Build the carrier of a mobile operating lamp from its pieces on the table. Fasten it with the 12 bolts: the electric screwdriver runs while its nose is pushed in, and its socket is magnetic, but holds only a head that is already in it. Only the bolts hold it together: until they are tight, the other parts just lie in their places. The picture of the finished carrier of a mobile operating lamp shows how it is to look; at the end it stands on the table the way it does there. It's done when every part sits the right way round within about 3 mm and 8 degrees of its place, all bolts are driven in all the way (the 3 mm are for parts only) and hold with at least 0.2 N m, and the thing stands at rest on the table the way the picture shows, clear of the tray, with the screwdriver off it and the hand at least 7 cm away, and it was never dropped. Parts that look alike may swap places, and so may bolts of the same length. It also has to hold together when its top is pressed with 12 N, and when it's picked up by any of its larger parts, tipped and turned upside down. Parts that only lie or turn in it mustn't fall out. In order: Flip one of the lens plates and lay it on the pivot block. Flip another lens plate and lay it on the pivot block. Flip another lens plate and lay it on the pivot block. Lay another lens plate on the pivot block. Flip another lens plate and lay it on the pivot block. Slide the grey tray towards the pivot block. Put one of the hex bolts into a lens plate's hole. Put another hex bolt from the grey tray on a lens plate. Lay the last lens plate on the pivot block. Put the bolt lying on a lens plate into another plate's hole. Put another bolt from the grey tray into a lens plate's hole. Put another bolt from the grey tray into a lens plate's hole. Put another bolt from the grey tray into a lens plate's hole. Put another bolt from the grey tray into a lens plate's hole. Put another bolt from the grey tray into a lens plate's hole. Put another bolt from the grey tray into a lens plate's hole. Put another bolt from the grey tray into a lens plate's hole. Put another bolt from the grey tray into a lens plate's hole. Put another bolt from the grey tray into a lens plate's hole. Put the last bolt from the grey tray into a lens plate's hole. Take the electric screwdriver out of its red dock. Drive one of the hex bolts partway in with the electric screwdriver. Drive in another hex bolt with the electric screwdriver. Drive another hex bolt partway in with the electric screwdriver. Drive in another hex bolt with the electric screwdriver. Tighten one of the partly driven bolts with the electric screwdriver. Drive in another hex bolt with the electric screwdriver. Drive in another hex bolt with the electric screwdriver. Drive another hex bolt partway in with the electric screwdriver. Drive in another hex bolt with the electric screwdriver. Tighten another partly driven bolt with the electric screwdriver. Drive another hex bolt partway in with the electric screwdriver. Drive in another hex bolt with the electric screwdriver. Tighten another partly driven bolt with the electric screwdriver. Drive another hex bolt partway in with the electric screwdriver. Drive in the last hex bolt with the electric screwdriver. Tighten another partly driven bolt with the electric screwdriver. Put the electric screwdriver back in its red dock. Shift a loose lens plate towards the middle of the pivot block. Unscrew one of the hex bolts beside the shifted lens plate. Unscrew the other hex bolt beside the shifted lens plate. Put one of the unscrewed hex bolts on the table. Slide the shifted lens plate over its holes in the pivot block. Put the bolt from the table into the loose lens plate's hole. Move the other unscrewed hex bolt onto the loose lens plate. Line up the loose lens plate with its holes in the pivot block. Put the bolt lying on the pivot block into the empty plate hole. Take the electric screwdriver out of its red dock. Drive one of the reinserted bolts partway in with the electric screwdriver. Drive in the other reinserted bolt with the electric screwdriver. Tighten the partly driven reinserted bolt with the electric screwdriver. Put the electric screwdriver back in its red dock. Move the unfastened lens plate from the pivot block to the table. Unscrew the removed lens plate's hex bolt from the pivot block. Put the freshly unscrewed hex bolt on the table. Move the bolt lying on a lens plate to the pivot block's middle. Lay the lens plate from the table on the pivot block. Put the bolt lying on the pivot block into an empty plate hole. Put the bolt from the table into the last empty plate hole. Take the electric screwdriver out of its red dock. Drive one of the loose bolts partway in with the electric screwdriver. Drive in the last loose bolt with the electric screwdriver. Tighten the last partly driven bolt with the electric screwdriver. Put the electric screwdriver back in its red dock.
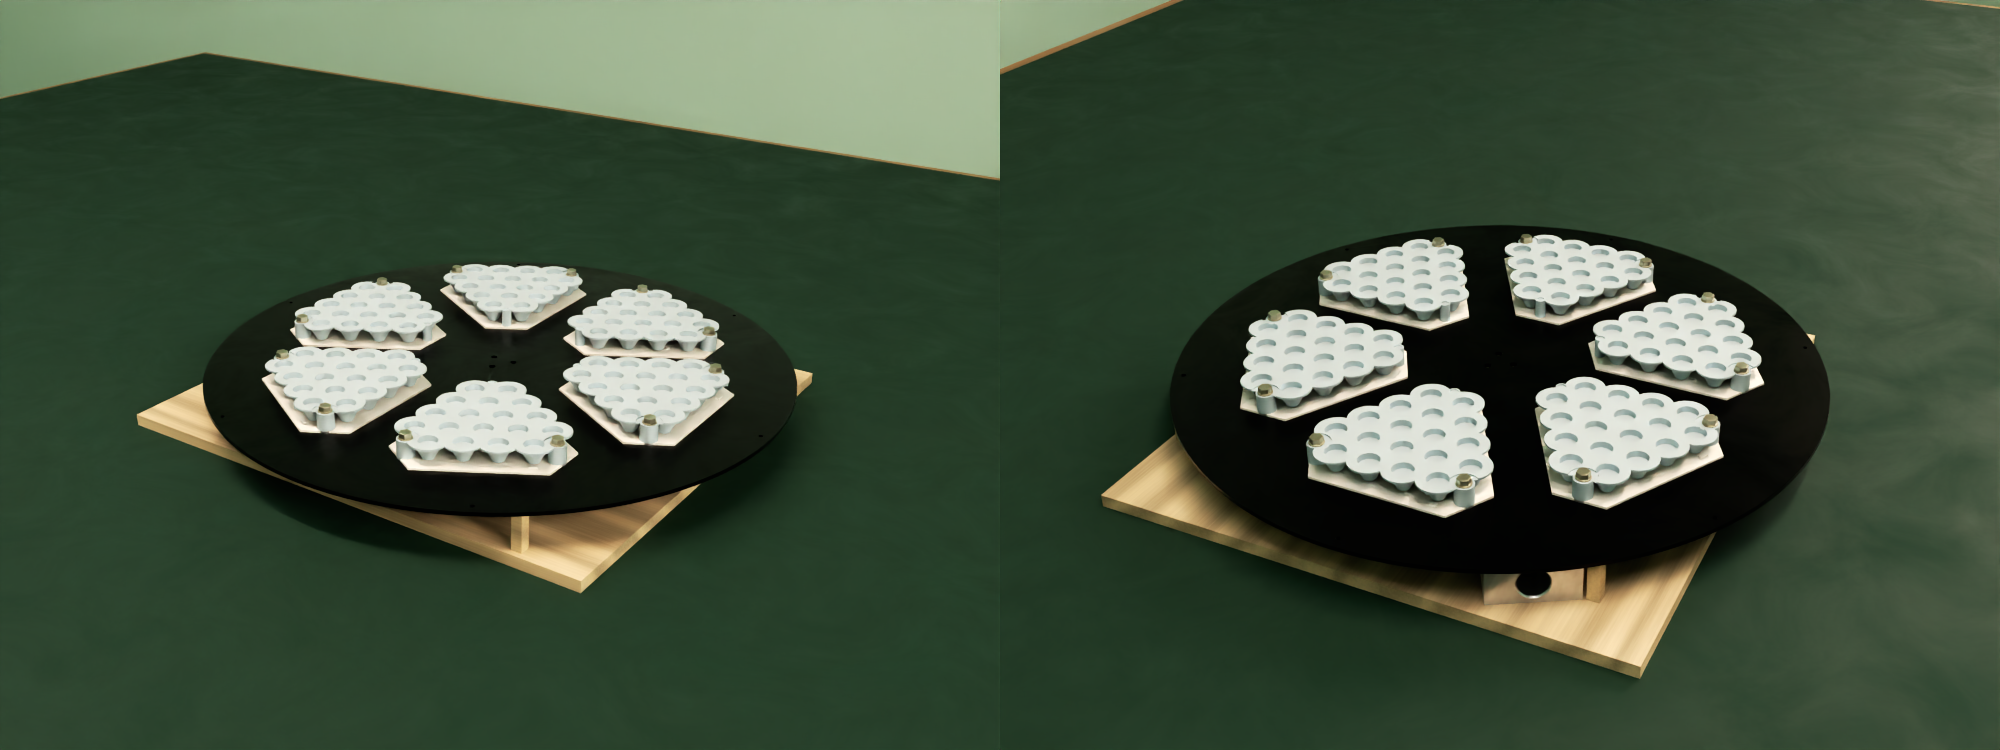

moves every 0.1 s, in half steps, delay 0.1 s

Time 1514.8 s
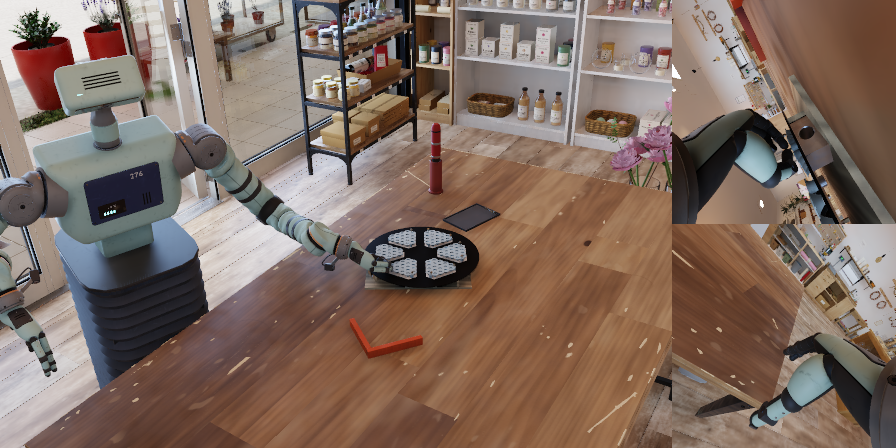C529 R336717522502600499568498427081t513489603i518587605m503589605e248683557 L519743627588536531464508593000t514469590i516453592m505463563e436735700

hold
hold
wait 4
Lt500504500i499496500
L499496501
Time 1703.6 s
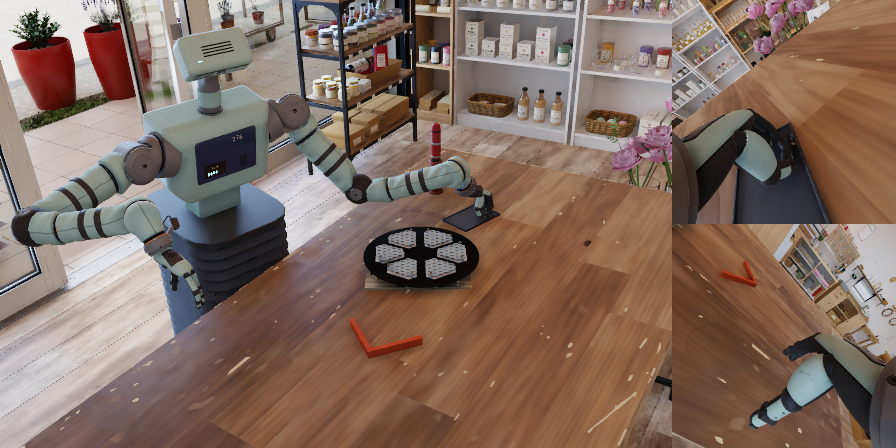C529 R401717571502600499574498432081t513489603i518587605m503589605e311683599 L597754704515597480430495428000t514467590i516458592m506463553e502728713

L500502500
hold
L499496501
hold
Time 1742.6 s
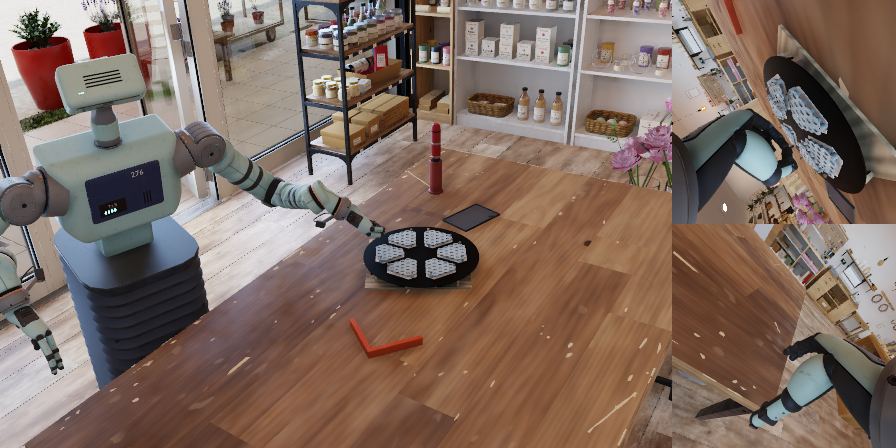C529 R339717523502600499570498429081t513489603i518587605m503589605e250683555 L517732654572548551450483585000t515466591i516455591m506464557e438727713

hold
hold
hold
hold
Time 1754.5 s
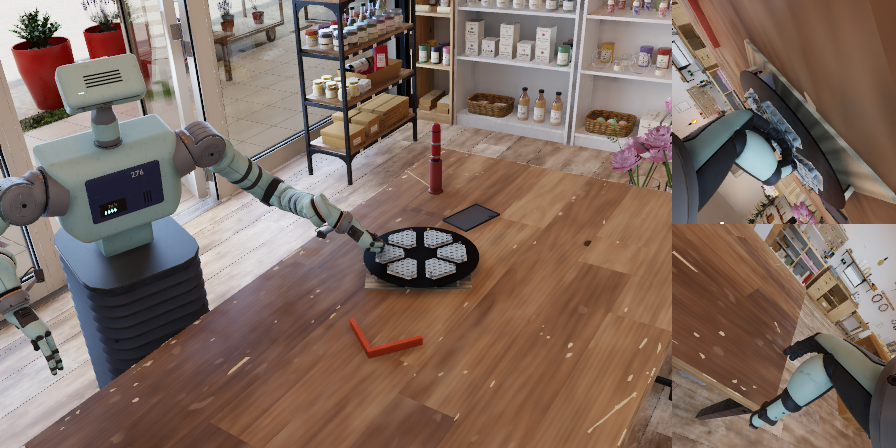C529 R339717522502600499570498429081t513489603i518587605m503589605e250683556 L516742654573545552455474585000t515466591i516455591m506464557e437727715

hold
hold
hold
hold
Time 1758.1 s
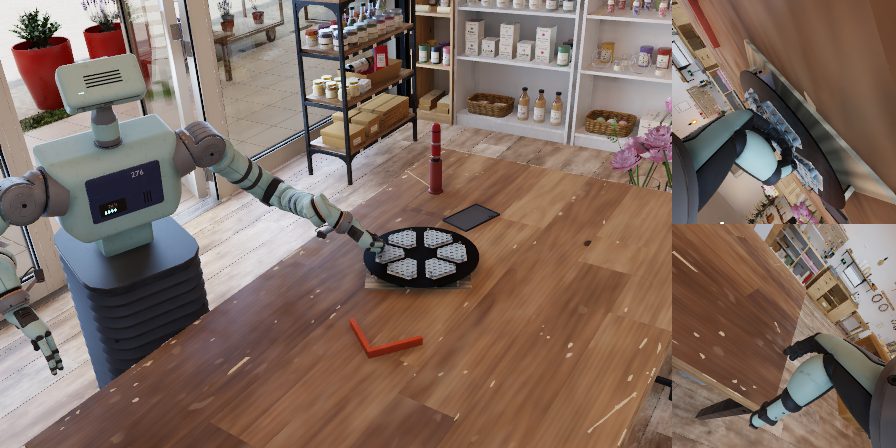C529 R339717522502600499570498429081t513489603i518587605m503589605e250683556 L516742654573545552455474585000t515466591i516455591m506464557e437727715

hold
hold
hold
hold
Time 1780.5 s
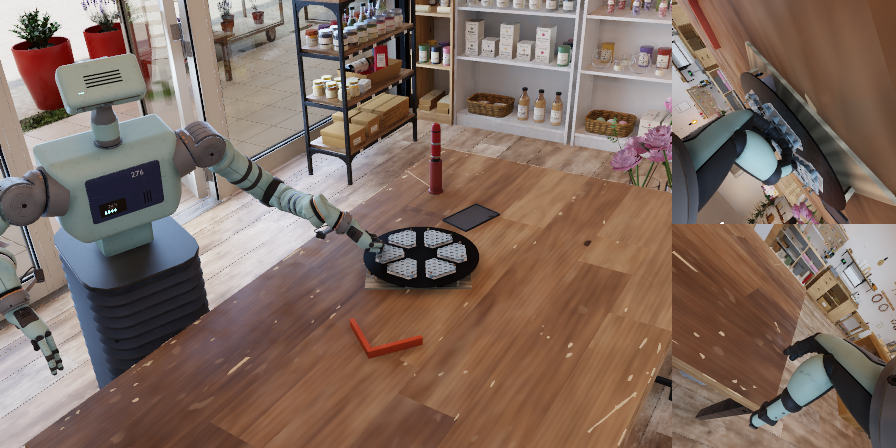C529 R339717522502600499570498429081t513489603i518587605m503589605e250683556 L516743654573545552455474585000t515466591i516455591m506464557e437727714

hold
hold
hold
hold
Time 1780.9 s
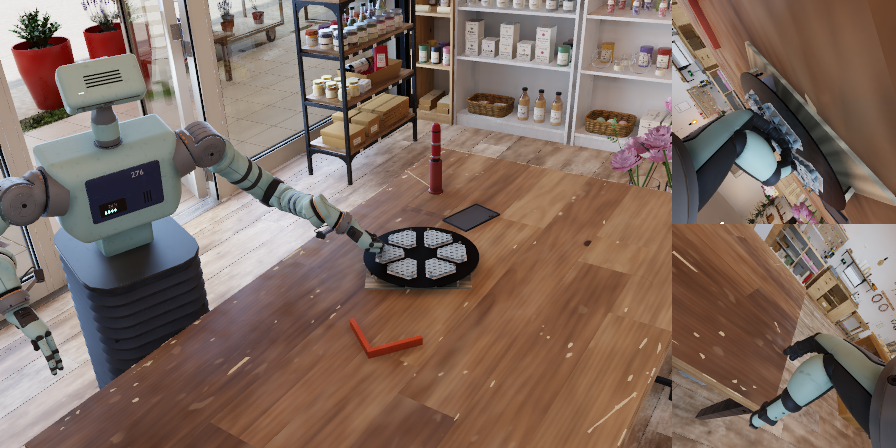C529 R339717522502600499570498429081t513489603i518587605m503589605e250683556 L516743654573545552455474585000t515466590i516456591m506464557e437727714

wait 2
Lt501498499
hold
L500498503497500500500
L500498503493498501500
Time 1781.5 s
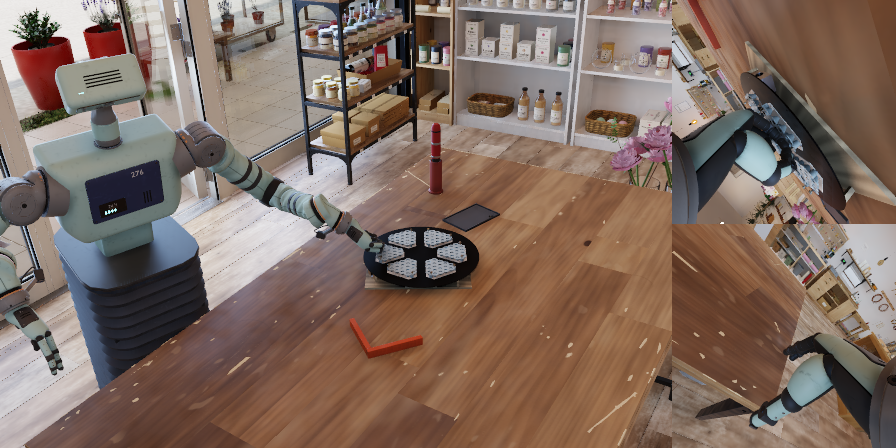C529 R339717522502600499570498429081t513489603i518587605m503589605e250683556 L516743654573545552455474585000t515466590i516456591m506464557e437727715

L501498504490498501500
L501498504489498500500
L500498506487498498500
L499498504489498497500
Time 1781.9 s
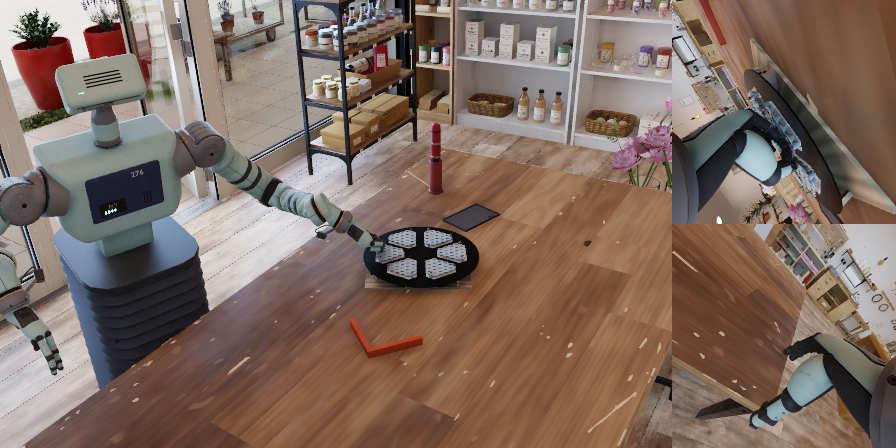C529 R339717522502600499570498429081t513489603i518587605m503589605e250683556 L516743654572549550453481586000t515466590i516456591m506464557e435727716

L500498503493498493500
L499498501496500490500
L499498501499500490500
hold
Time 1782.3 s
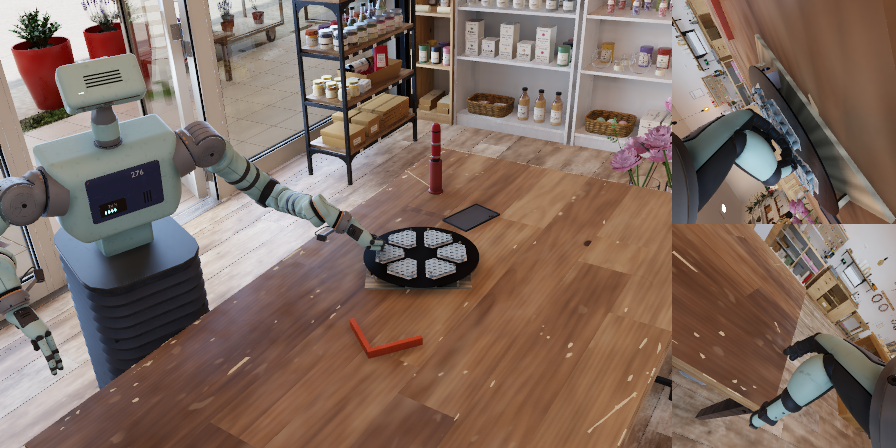C529 R339717522502600499570498429081t513489603i518587605m503589605e250683556 L516743655574548548452488587000t515466590i516456591m506464557e433728716

hold
hold
hold
hold
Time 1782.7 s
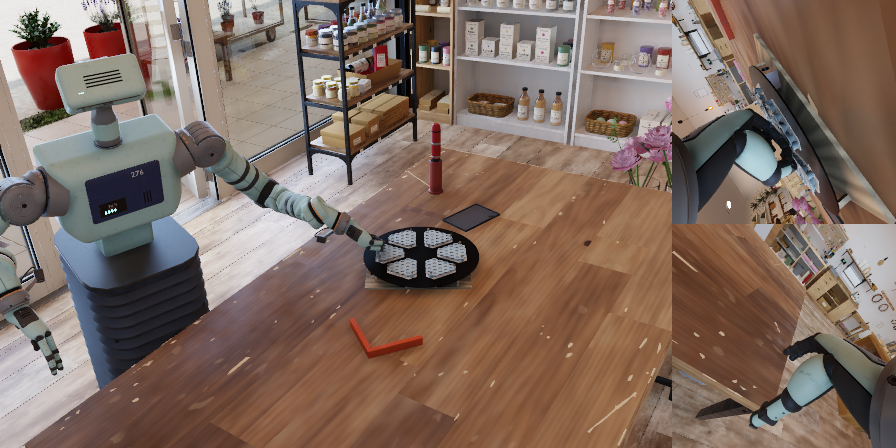C529 R339717522502600499570498429081t513489603i518587605m503589605e250683556 L516743655574547548452488587000t515466590i516456591m506464557e433728716

hold
hold
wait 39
L499498501t500499500i500501500
L496500501t500499500i500501500
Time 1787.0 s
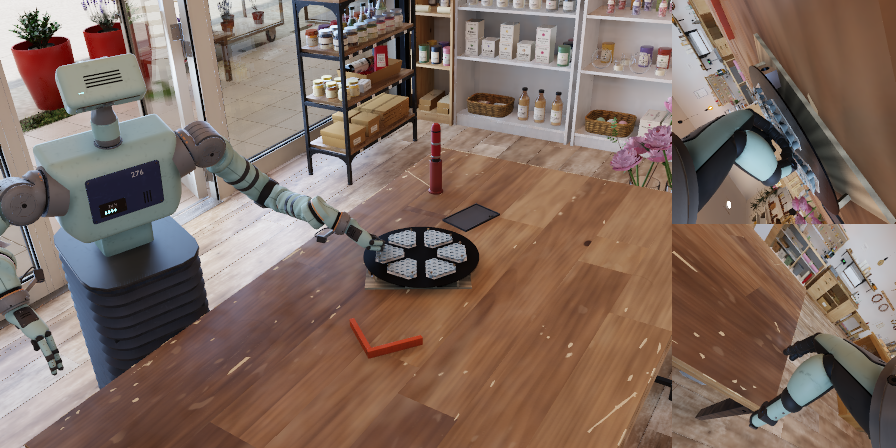C529 R339717522502600499570498429081t513489603i518587605m503589605e250683556 L516743655574547548452488587000t515466590i516456591m506464557e433728716

Lt500501500i500499500
Lt500502500i500498500
hold
Li500498500
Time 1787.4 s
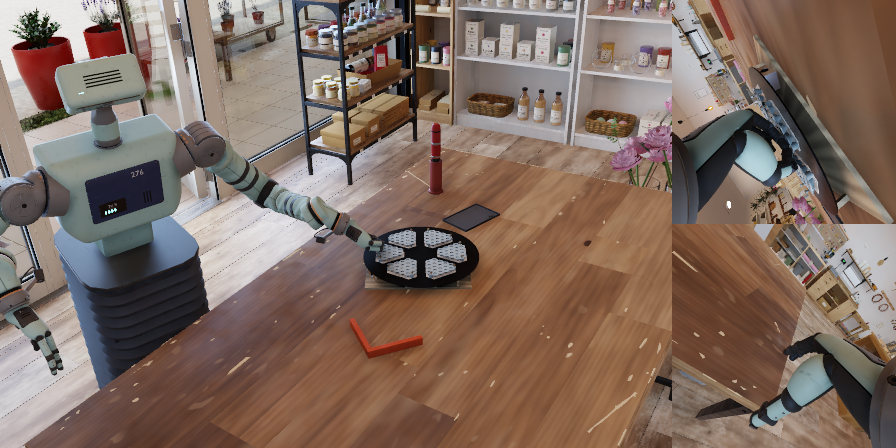C529 R339717522502600499570498429081t513489603i518587605m503589605e250683556 L516743655574547548452488587000t515468591i516455591m506464557e432729716

L499498501
L497498503
hold
hold
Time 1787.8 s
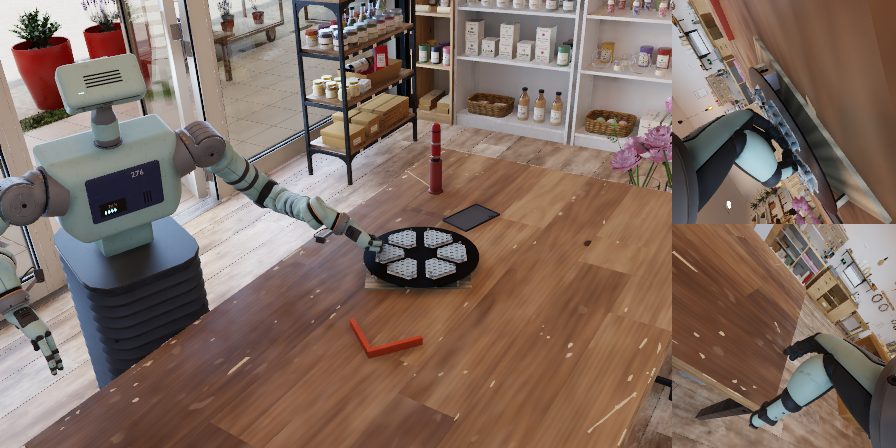C529 R339717522502600499570498429081t513489603i518587605m503589605e250683556 L515743655574547548452488587000t515468591i516453591m506464557e432729717

L499496501t500504500i499495500
L499494501t500505500i499493500m500500503
Li499494500m500500504
Li500498500
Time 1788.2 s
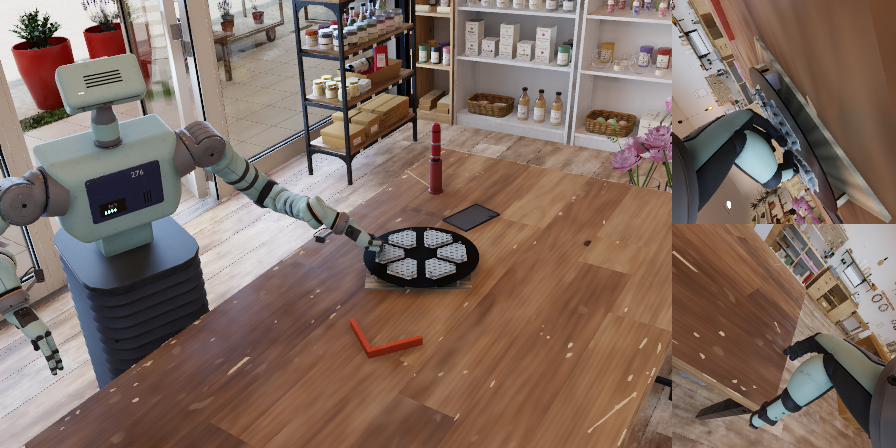C529 R339717522502600499570498429081t513489603i518587605m503589605e250683556 L515743655574547548452488587004t515472591i515447591m506464559e432729717

L497496500i500501500m499500503
L496494499
L493490499
L487482496
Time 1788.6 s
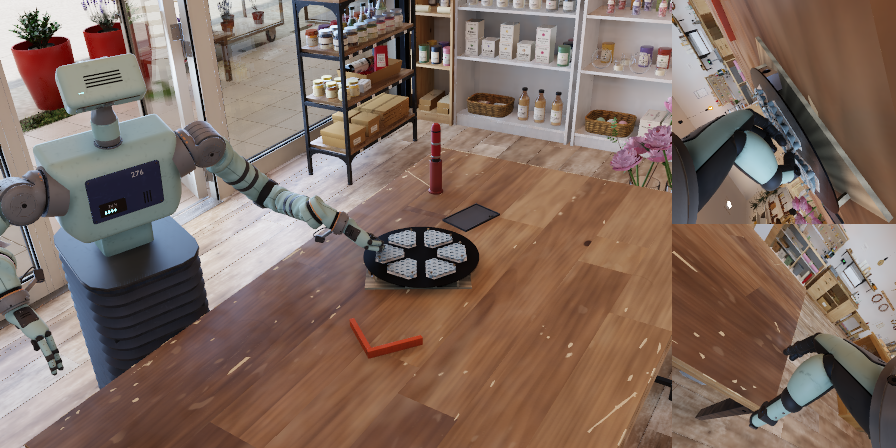C529 R339717522502600499570498429081t513489603i518587605m503589605e250683556 L514742654574547548452488587005t515473591i515448592m505464562e432729716

L485470493
L485452493
L489446494
L494456494
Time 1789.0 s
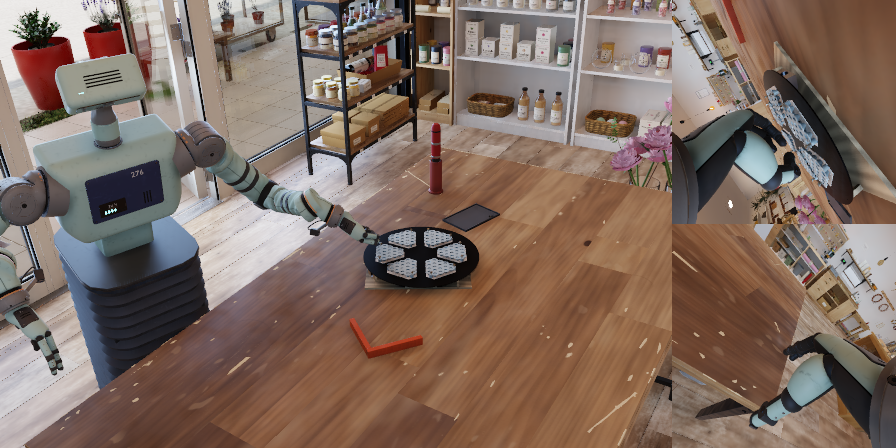C529 R339717522502600499570498429081t513489603i518587605m503589605e250683556 L511733653574547548452488587005t515473591i515448592m505464562e433729715

L497470497
hold
hold
hold
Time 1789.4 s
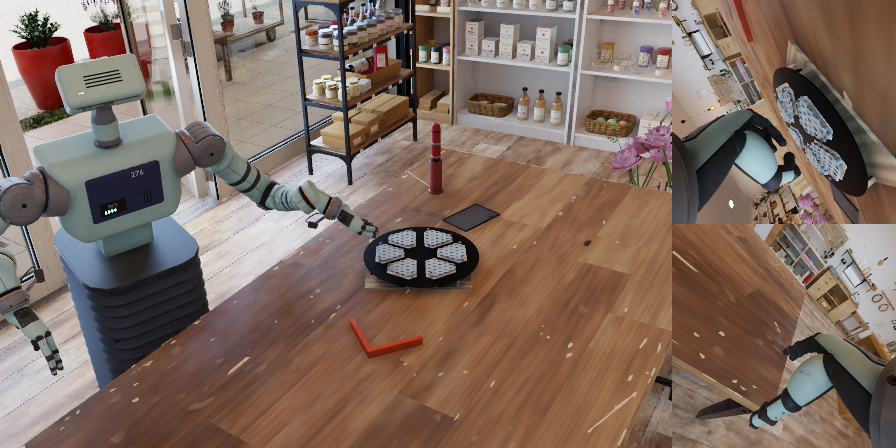C529 R339717522502600499570498429081t513489603i518587605m503589605e250683556 L511730652574547548452488587005t515473591i515448592m505464562e434729714

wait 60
Lt500501500i500499500
L501496501497498500500t499507501i499494500
L504494499494492503500t499508500i499492500
L510496499493484507500i499494500
L517496497489476508500
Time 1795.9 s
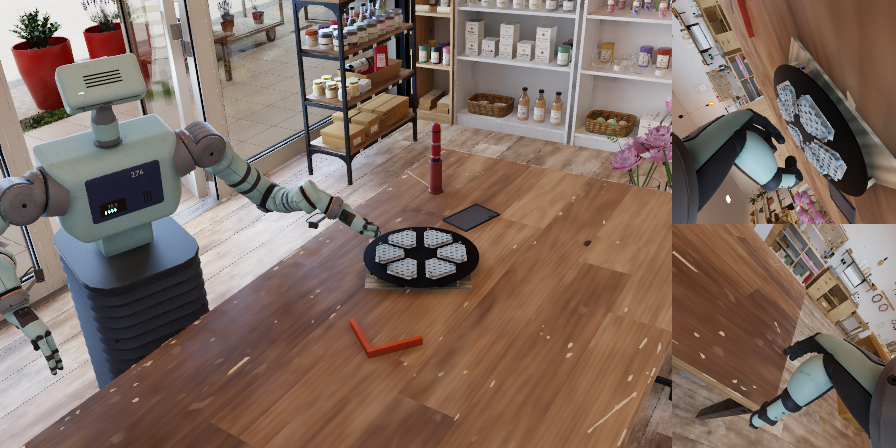C529 R339717522502600499570498429081t513489603i518587605m503589605e250683556 L513729652570550551446490584015t514480591i514441592m505464562e435731709

L521498496486472511500
L523498497484470513500e516514437
L521498499484470513500
L521496499484468513500
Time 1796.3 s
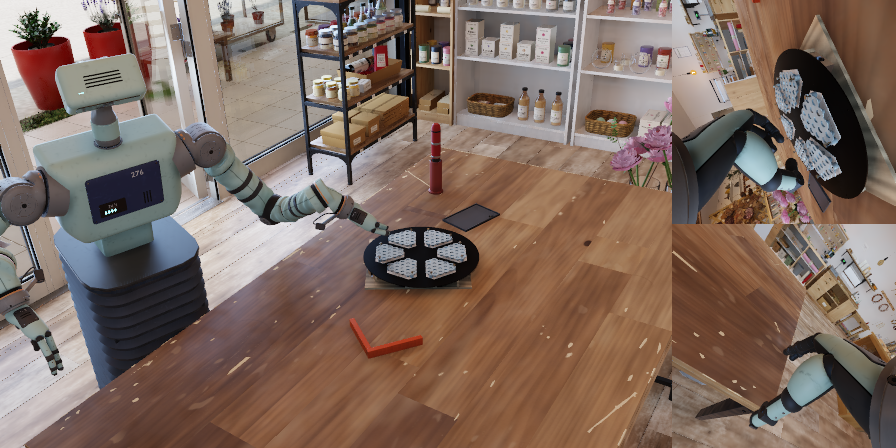C529 R339717522502600499570498429081t513489603i518587605m503589605e250683556 L518730652552562558430493571016t514481591i514441592m505464562e438734696

L521496496484468513500
L521494496484470513500
L524494499486470511500
L523494500484468510500
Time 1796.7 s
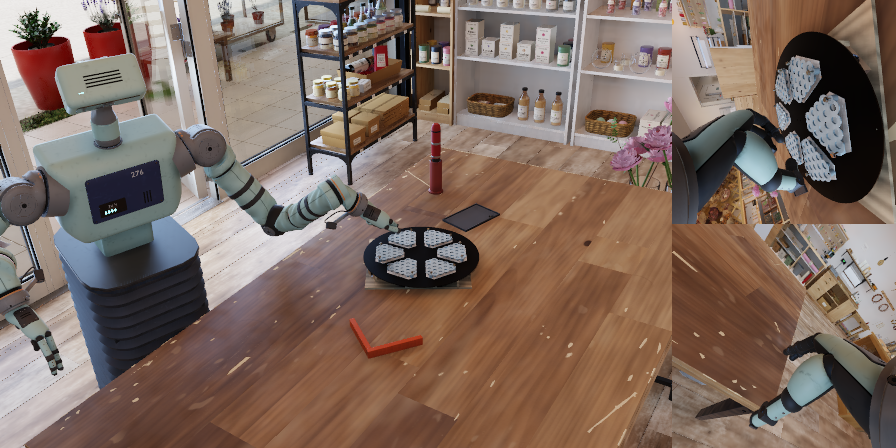C529 R339717522502600499570498429081t513489603i518587605m503589605e250683556 L523730651531574560415493553016t514481591i514441592m505464562e442734680

L523494500483468508500
L523494500482470507500
L521492502482470504500
L521492502480470500500
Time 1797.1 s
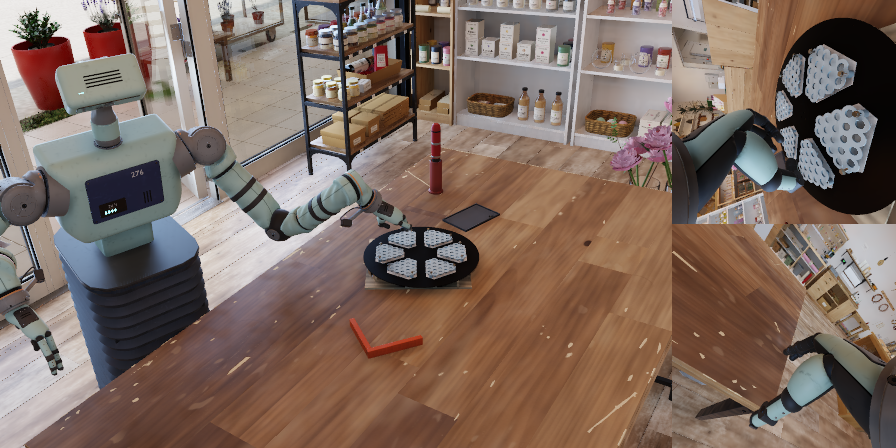C529 R339717522502600499570498429081t513489603i518587605m503589605e250683556 L527730652512583554405494532016t514481591i514441592m505464562e446731668

L520492500479470498500
L518490502480470500500
L520492500480468500500
L521492502480468500500
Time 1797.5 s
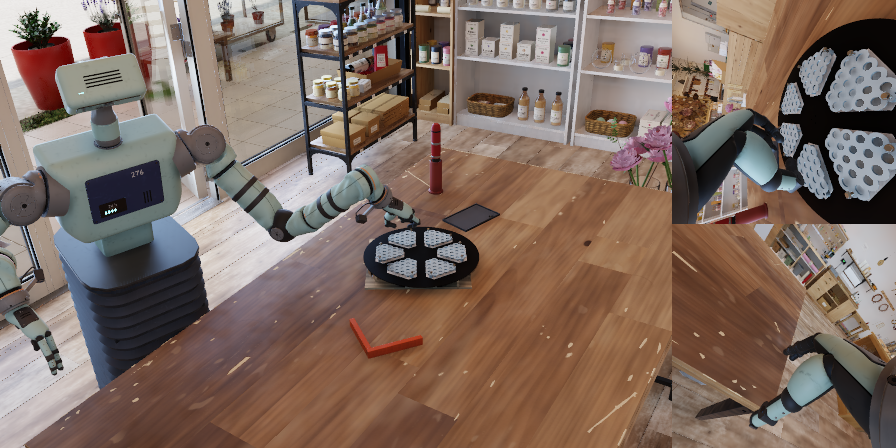C529 R339717522502600499570498429081t513489603i518587605m503589605e250683556 L532729652500591541400497508016t514481591i514441592m505464562e449727661

L521490502480470500500e520476480
L521490502482470498500
L520492503482470498500
L518494502480470497500
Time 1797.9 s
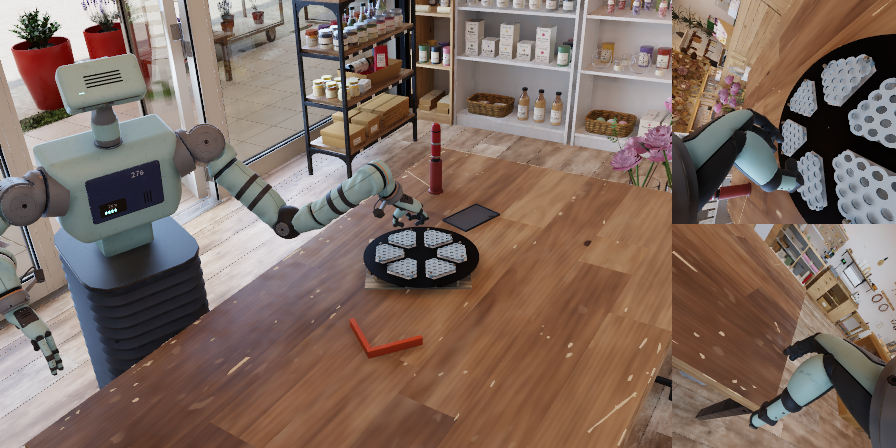C529 R339717522502600499570498429081t513489603i518587605m503589605e250683556 L536728652492596526401496485016t514481591i514441592m505464562e453721656

L518496502482470493500
L520500500482470490500
L518502502483470489500
L517502503485470487500
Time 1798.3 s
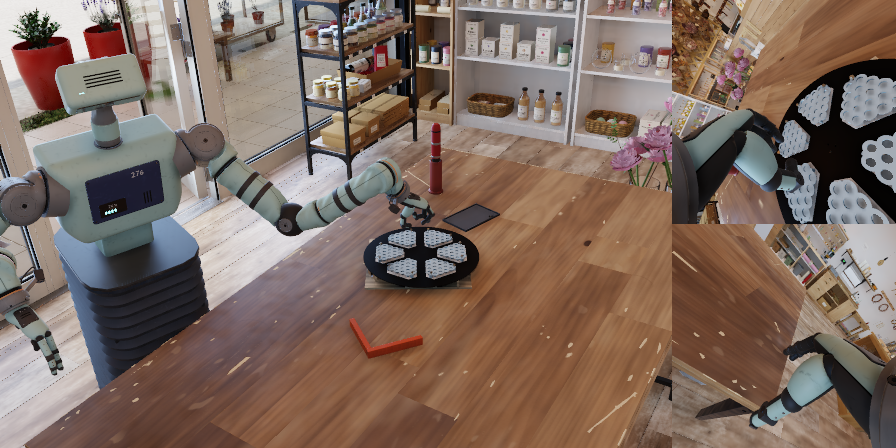C529 R339717522502600499570498429081t513489603i518587605m503589605e250683556 L541728652494599511407499462016t514481591i514441592m505464562e455718653

L516502502485468487500
L517502500483468489500
L517502500483470489500
L517504500485470487500
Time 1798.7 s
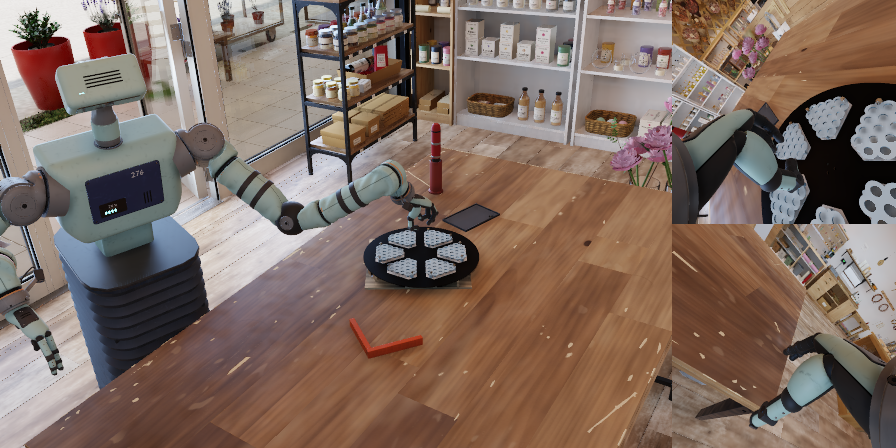C529 R339717522502600499570498429081t513489603i518587605m503589605e250683556 L544730652502600498419500441016t514481591i514441592m505464562e456716651

L517504500485470487500
L517504500485470487500
L513502499487476490500
L508500500492484494500
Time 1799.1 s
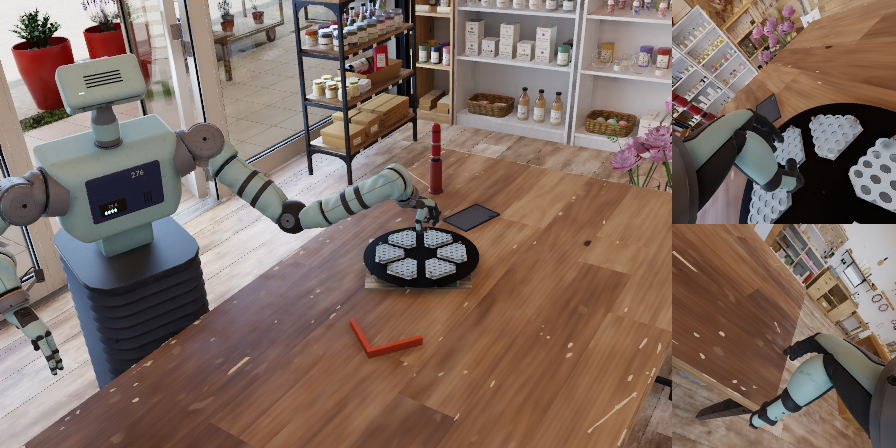C529 R339717522502600499570498429081t513489603i518587605m503589605e250683556 L548731651512599488434499425016t514481591i514441592m505464562e457714650

L504500501496492496500
hold
hold
hold
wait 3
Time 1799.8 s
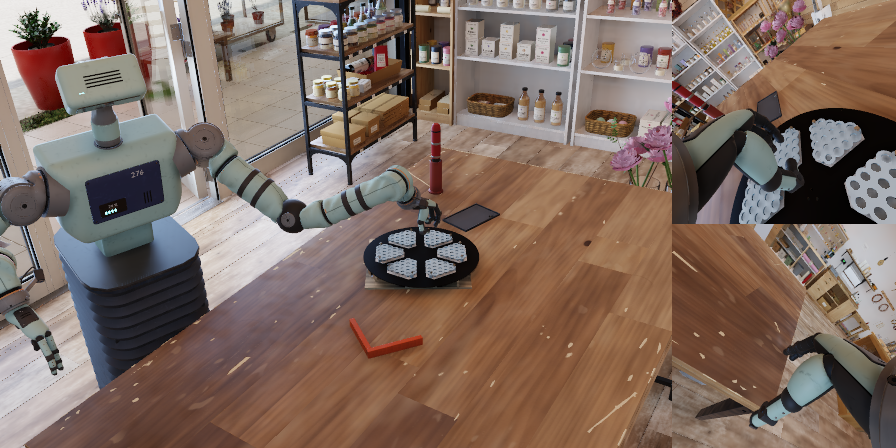C529 R339717522502600499570498429081t513489603i518587605m503589605e250683556 L549732651515598487436499423016t514481591i514441592m505464562e457714649

B500504500
B499514501
B498527503
B497539504
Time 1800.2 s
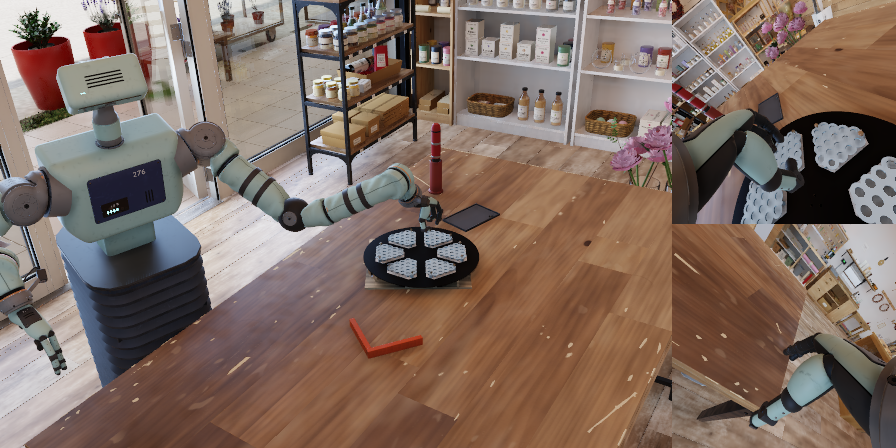C529 R343718525502600499570498429081t513489603i518587605m503589605e255683559 L553731655515598488437500423016t514481591i514441592m505464562e462714654

B497548505
B496555506
B495560506
B496561506
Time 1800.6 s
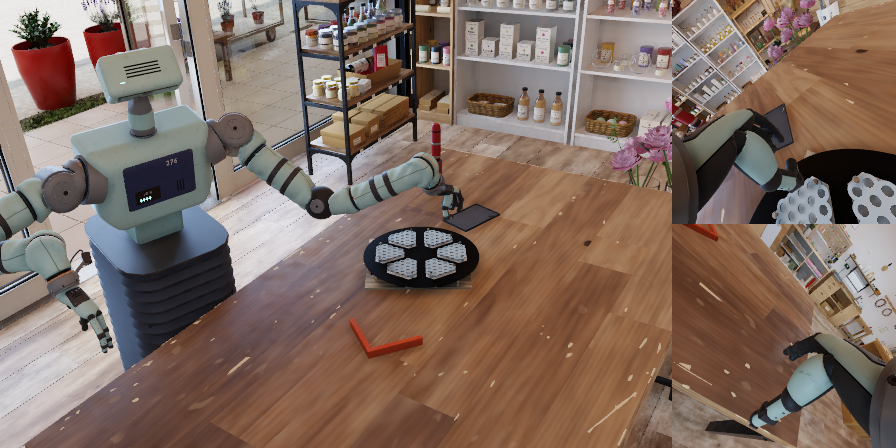C529 R365717541502600499571498430081t513489603i518587605m503589605e275683573 L572732674515598487438499421016t514481591i514441592m505464562e481714671

B496560506
B496556506
B496549505
B497539504
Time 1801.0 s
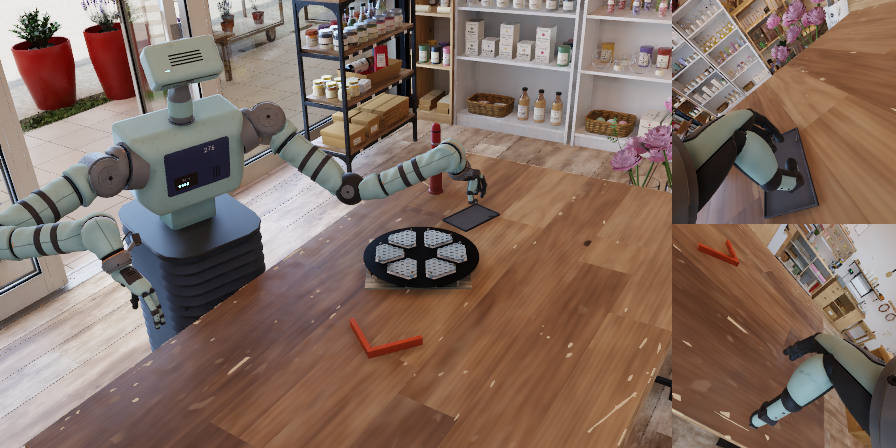C529 R387717558502600499573498431081t513489603i518587605m503589605e296683587 L592733694515598487439499420016t514481591i514441592m505464562e500714689

B498528503
B499516502
hold
hold
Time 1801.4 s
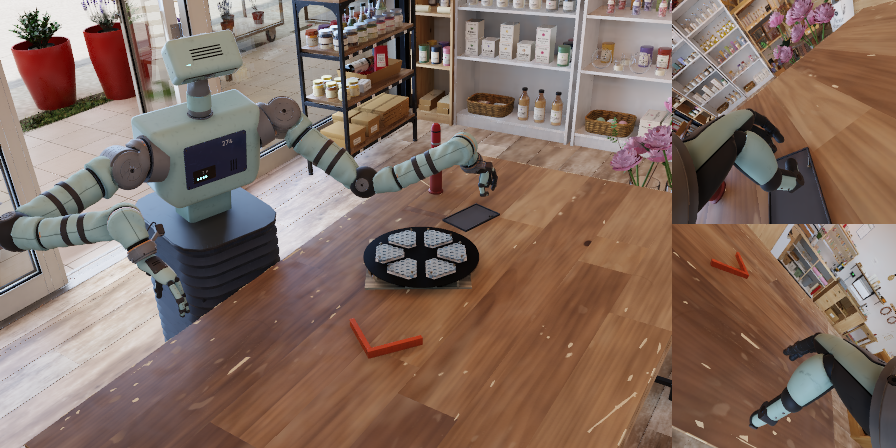C529 R394717563502600499573498432081t513489603i518587605m503589605e303683592 L598732701515598487440499420016t514481591i514441592m505464562e506714695

hold
hold
hold
hold
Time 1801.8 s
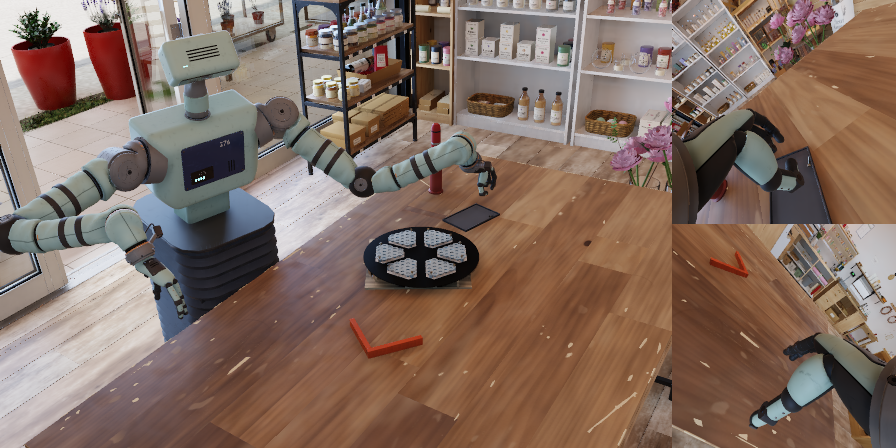C529 R393717563502600499573498432081t513489603i518587605m503589605e303683592 L597732701515598488440499420016t514481591i514441592m505464562e506714695

hold
hold
hold
hold
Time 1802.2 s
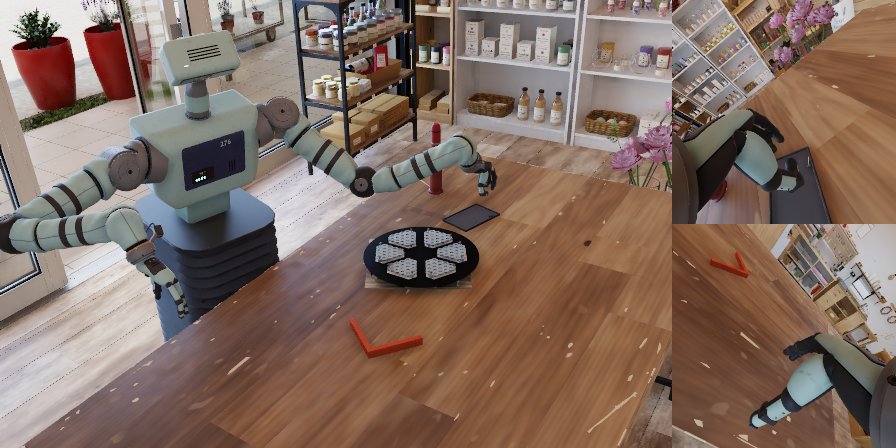C529 R393717563502600499573498432081t513489603i518587605m503589605e303683592 L597732700515598488440499420016t514481591i514441592m505464562e506714695

hold
Lt500499499i500501501
Lt500496497i500505507
Lt502487488i499509513
Lt503484482i500516511
Lt503487483i501516505
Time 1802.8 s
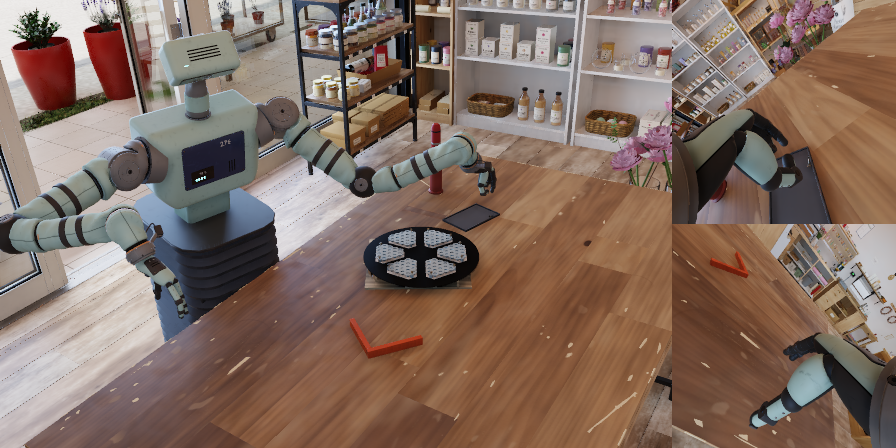C529 R393717563502600499573498432081t513489603i518587605m503589605e303683592 L597732700515598488440499420002t516470581i513447605m505464562e506714695

hold
Lt501498494
Lt500499496i500502500
Li500501500
